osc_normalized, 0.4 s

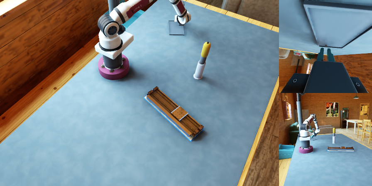R 113 568 30, -39 68 -61, -87 -50 0, 12. Camera 606 -670 946, -33 51 -80, 84 55 0

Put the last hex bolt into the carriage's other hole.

[-0.001, 0.001, -0.052, 0.000, 0.000, 0.014, 0.71]
